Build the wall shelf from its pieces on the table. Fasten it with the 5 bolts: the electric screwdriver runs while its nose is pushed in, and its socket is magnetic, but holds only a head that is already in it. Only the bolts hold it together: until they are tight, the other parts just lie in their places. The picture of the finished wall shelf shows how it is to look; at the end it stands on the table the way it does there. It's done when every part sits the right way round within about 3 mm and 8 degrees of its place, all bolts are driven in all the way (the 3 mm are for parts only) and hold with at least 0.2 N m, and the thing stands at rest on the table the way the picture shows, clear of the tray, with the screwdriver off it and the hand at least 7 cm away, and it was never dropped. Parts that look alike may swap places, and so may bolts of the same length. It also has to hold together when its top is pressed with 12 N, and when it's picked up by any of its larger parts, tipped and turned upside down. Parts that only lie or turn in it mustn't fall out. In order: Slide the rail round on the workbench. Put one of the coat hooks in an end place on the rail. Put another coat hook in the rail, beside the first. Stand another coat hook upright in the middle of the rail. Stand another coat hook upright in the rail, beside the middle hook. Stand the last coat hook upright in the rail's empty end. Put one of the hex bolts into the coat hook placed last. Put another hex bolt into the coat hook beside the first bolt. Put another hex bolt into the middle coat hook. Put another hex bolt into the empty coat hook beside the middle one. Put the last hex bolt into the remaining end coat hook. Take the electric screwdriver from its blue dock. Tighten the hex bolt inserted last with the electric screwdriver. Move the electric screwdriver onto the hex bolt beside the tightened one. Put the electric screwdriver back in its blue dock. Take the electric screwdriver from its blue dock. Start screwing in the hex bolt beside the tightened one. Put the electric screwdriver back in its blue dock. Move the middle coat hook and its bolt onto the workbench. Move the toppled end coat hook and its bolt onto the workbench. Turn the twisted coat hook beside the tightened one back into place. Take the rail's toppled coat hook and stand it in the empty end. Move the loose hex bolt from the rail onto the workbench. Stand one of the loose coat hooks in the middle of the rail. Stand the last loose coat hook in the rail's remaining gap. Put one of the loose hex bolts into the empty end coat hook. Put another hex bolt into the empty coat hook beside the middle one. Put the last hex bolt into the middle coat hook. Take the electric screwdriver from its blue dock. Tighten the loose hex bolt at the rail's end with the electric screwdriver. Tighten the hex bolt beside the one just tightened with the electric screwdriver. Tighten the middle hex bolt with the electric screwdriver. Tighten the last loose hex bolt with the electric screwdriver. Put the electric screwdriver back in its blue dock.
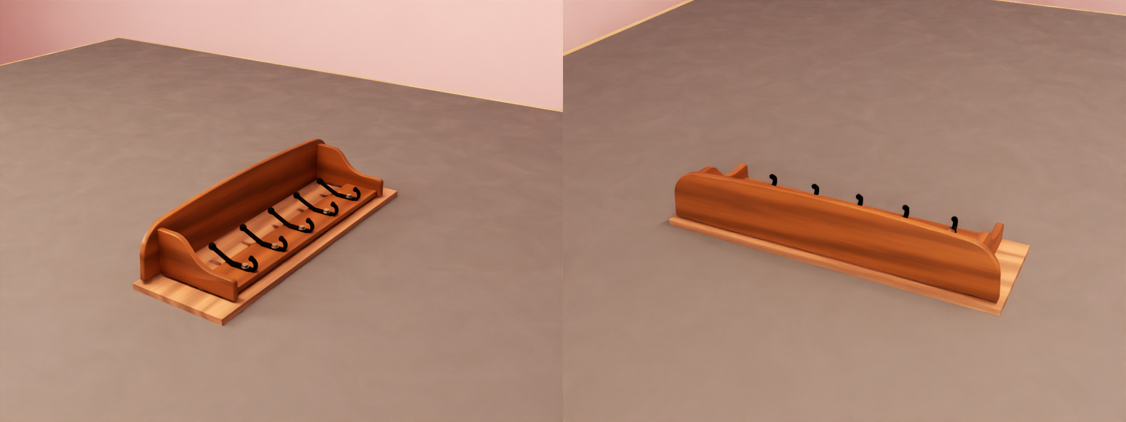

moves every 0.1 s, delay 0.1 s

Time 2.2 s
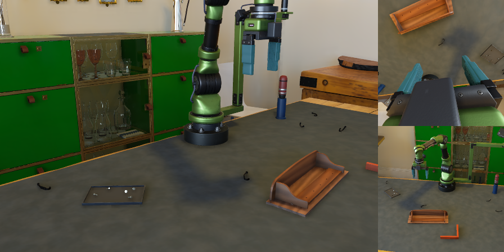C517 R544538479500600500428500431094e519485553

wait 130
R501502500500498500500
R502505500500496500496
R505510499500491500500
R509516498500485500488
R513523498500478500500
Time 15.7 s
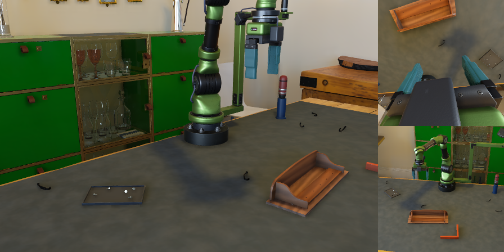C517 R546541479500600500436500423094e519485552

R517530497500472500478
R520535497500467500500
R521539497500464500487
R521541496500462500500
R521542496500462500492
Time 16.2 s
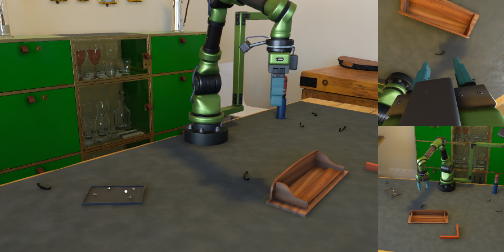C517 R555557478499600500483500401056e522487547

R522541497500462499500
R522540497500462499496
R520539496499465499500
R517537496499469500500
R514533498500475500500
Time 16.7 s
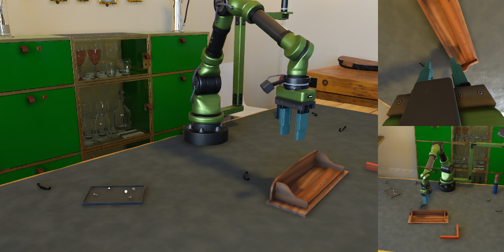C517 R568582475500600500558500418044e528493535

R512529499500481499500
R507522498499487500500
R503516499500493500500
R501511500
R500506500
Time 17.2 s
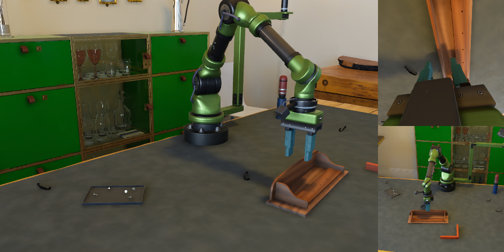C517 R572596475500600500578500437044e531498528

hold
R500501500
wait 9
R500501500500500500493
R500504500
R500508500500499500486
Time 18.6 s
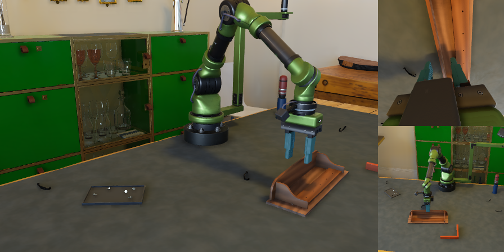C517 R573597475500600500578500437044e531499527

R500513500
R500515500
R500516500
R500515500
R500511500
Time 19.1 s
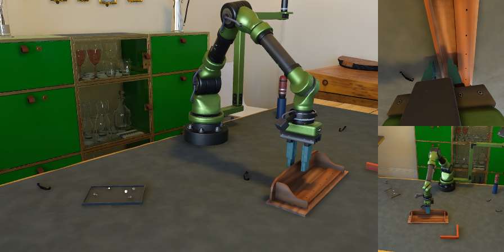C517 R573604475500600500578500438030e533501524

R500507500499500500470
hold
R501501500
hold
R500500500
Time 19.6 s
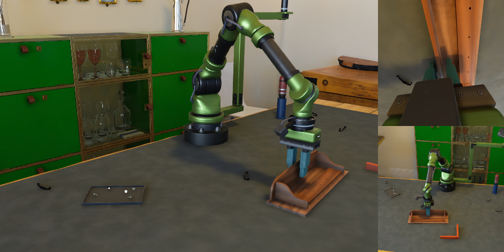C517 R573607475500600499578499438018e533503523

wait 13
R500499500
R500498500
R501496500500502500500
R502495501500504500500
R504494502500509500500
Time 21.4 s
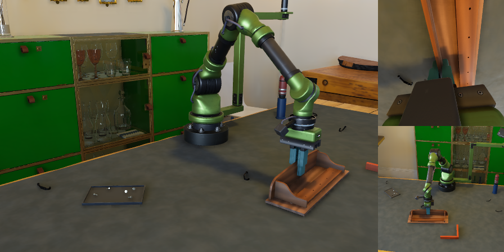C517 R573606475500600499577500436010e534502523

R507493504500515500500
R510494506500522499500
R513496508500528499500
R515498509500532500500
R516499510500536500500
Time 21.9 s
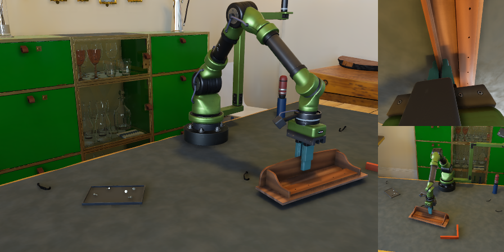C517 R578604478500600500545500411010e537501527

R517499510500539500500
R517499510499539500500
R517499510499539500500
R517499510500539500500
R517499511500539500500
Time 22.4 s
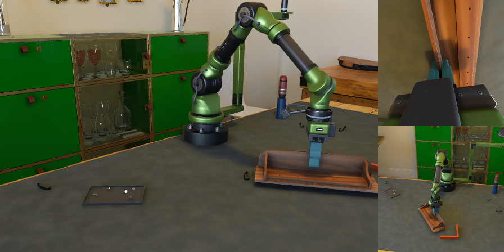C517 R587604484499600500472500404010e545501532

R517499511500539500500
R517500510500538500500
R516501510500537500500
R515501509499533500500
R512501507499527500500
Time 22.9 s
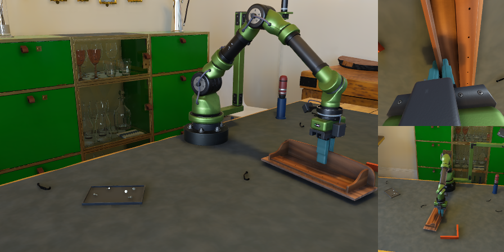C517 R596604490499600501415500447010e553503538

R509502505500520500500
R506503503500514500500
R504503502500509500500
R501502501
R500501500
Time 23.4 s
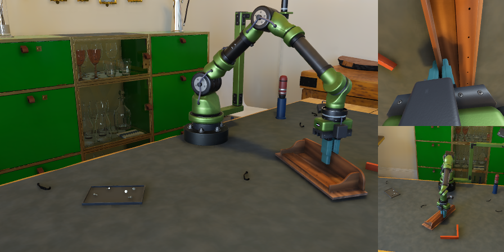C517 R600606492500600501403500475010e557505541

hold
hold
R500499500500501501500
hold
hold
hold
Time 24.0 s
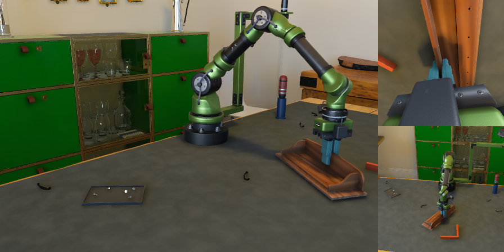C517 R600606492499600501403500476010e558505541

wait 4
R500500500
R500501500
R500502500
R500503501
R500503501500500500528
hold
hold
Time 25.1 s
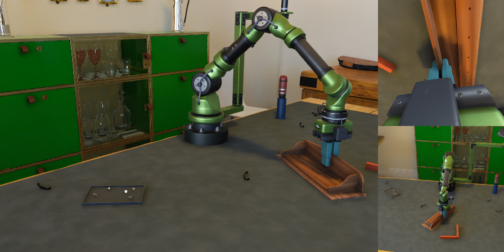C517 R600607493500600501403500476010e558505540

hold
hold
hold
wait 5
Re497499496
hold
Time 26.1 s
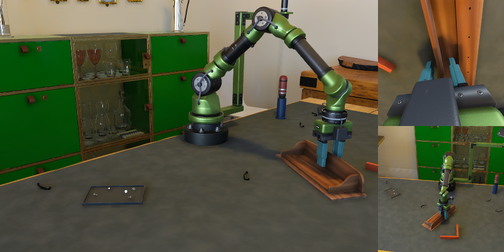C517 R600607493499600501403500476038e558505540

hold
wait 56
R500499500
R500497499
R500493499
R500489500
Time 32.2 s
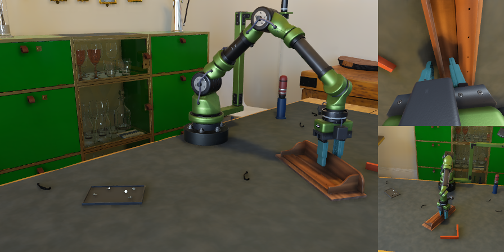C517 R600606492499600501403500476038e557505540

R500484502500499500500
R500480504500497500500
R501480509500494500500
R502480516500489500500
R504483524500484500500
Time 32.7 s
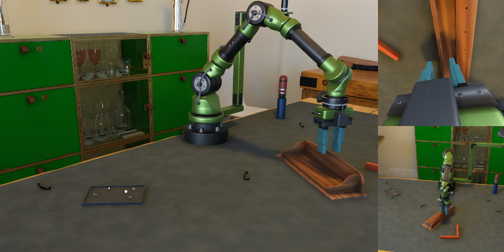C517 R600598495500600500404500471038e554501543

R504487531500479500500
R505492538501474500500
R506495543501470500504
R507498547500468500500
R507500548500468500500
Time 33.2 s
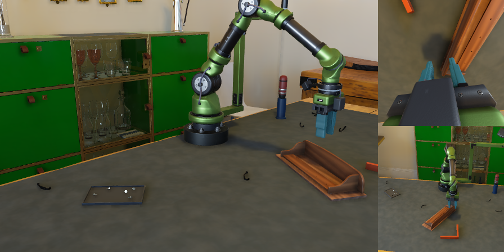C517 R603591516500600500430500428038e548494551

R507501548500468500500
R506502547500468500500
R506502547500468500500
R506502547500468501500
R506503547500468501500
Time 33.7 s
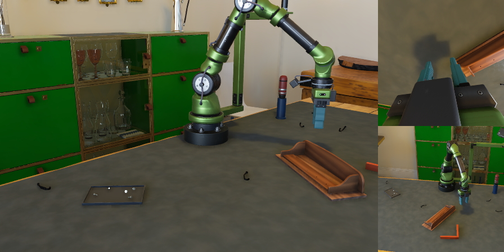C517 R606592542500600499486499401042e544490558

R506504547501468500500
R507505548501468500500
R506506547500468500505
R506505547500469500500
R505505547500469500500
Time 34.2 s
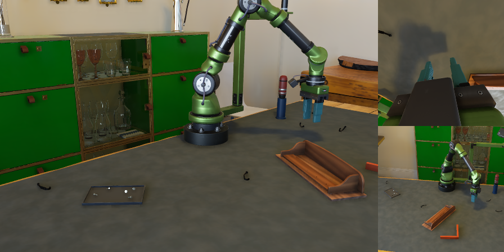C517 R609595569499600499547499412042e547491564

R505506547501468500500
R506506547501468500497
R506507547500469500500
R505509546500469500500
R505511543501470500500
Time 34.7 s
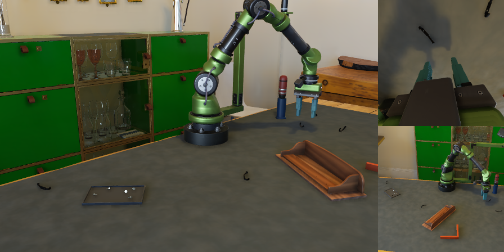C517 R612598595500600499589500455045e554494569

R506513539501473499500
R505514533500478499500
R503514526500482500500
R502513518501487500500
R502511511501493500500
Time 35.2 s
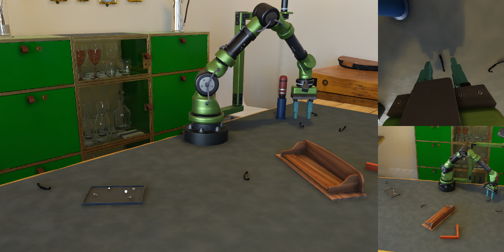C517 R614606614500600499600500498044e563502575

R501508506500497500500
R500505502
R500503500
hold
hold
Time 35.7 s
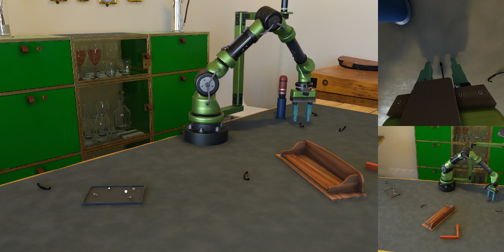C517 R614609616500600499600500502044e566504577

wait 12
R500500500500500500487
R500502499
R500505497500501500474
R499506496500502500500
R498506497
R499506498
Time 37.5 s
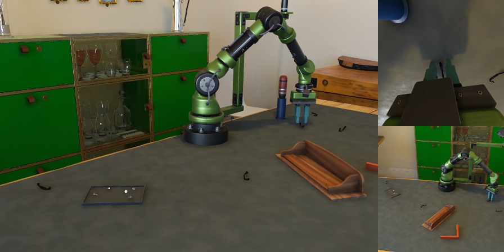C517 R614611615500600500600500501018e567505577

R500505499
R500503500
R500501500500500500482
hold
R500500500
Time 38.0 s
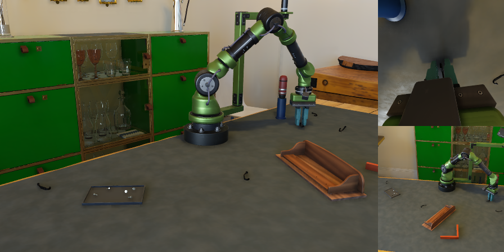C517 R614613615500600500600500500018e568506577

hold
hold
hold
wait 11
R500498500
R500494500500501500500
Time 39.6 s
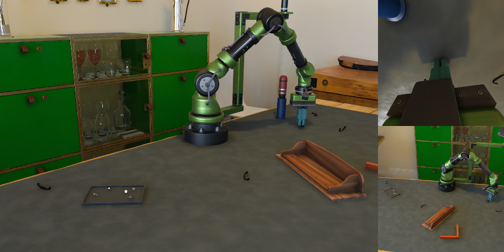C517 R614613615500600500600500500004e568506577

R499490498500502500500
R499486494500505500500
R498482489500510500500
R497479482500515500500
R495478474500521500500
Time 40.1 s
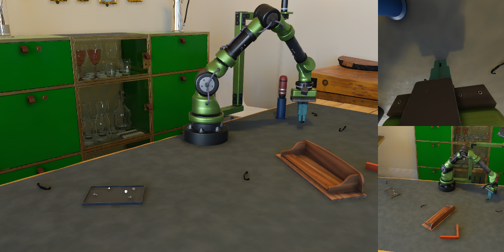C517 R613606612500600500600500492004e564502575

R494479468500527500500
R493482463500532500500
R492485459500536501500
R491488457500537501500
R491490456499537501500
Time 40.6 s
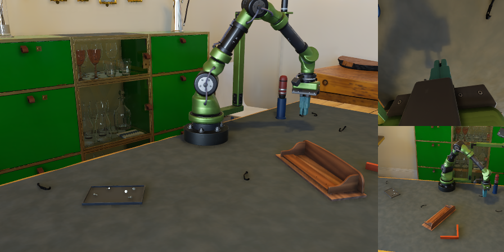C517 R610596593500600500581500441004e551493569

R491492456499538500500
R491494456500538500500
R492495456500538500500
R492496455500538501500
R491496456500538501500
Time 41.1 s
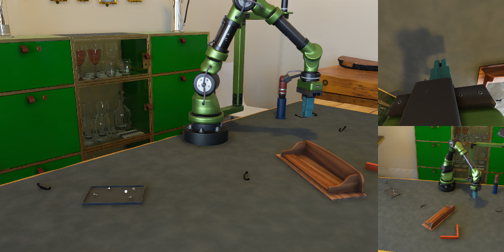C517 R606592571500600500527500404004e542488565

R491496456499538500500
R492497456499538500500
R492498456500538500500
R492499456500538500500
R492499456500537500500
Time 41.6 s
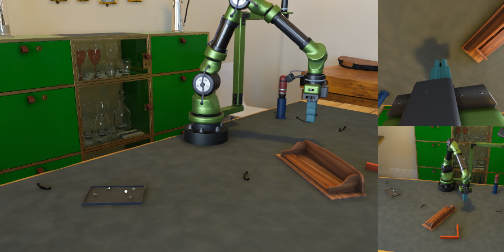C517 R601590544499600500448500415004e540488562

R491499456500537500500
R491499455499538500500
R492500455499538500500
R492501455499538500500
R491502455500538500500
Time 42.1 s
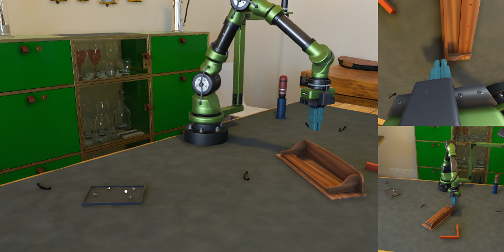C517 R597589519500600501404500472004e542490556

R491503455500538500500
R492504456500538500500
R492506456499538500500
R492508455499537500500
R492509457500537500500
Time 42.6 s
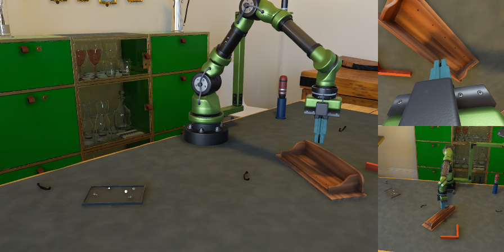C517 R592591494500600501410500545004e550496546

R492512458499536500500
R493515461499533500500
R494518467499528500500
R495519474499522500500
R497519482499515500500
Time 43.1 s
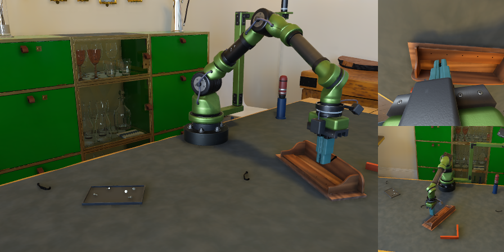C517 R589599472500600501456499590004e557509534

R498518488500510500500
R499515494500505500500
R500511498
R500507500
R500504500
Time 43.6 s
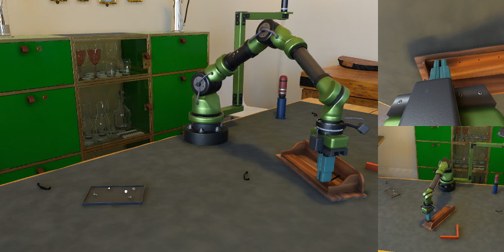C517 R588608466500600500472500596004e560516529

hold
hold
hold
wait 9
R500501500501499500500
R500502500
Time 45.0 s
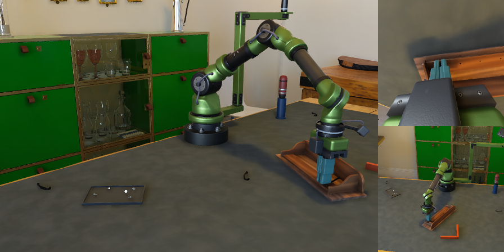C517 R588609466500600501472499596004e561516529

R500502500501499500500
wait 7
R500500500500500500524
hold
hold
hold
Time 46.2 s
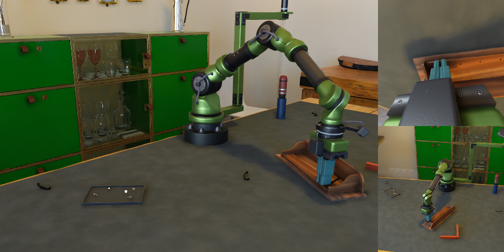C517 R588609466500600502470498596004e560517528

hold
hold
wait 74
R500498499
R501495500
R501491501500499500500
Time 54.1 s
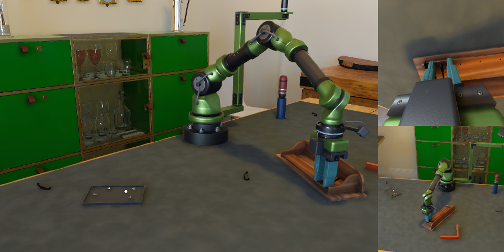C517 R588609465500600502470498596028e560517528

R503487502500497500500
R508483506500493500500
R513480511500489500500
R518479517500484500500
R522480523500479500504
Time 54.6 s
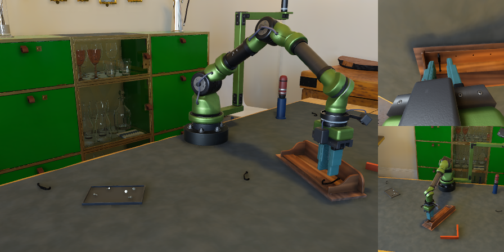C517 R591601468500600502461498592028e560513531

R526483528500474500500
R530486532500470500500
R531488535500468500500
R531491537500467500500
R531494538500466500500
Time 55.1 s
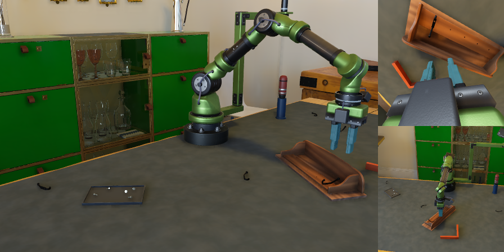C517 R606592485499600501420499560032e560507540

R530496539500466500500
R528496540501466500505
R527497541501465500500
R527498542500465500500
R526500543500465500506
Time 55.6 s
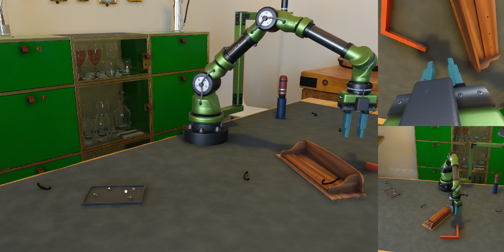C517 R622589507499600500400499498032e562505548

R523500544501465499500
R521501544501465500500
R521501544500464500500
R520502545500464500504
R518503545500465500500
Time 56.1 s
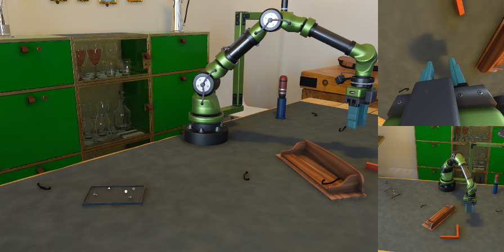C517 R634589532499600500425499434038e565506555

R516503545501465500500
R515504546501465500500
R513506547500465500500
R512507547500465499500
R511508547501465499505
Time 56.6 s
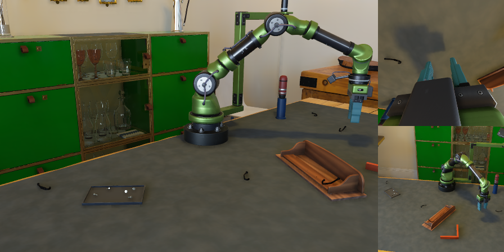C517 R643592557499600499483499401042e570509561

R509511547501466500500
R508513546500468500500
R506516542500471500497
R505518537500474500500
R503519529500479500500
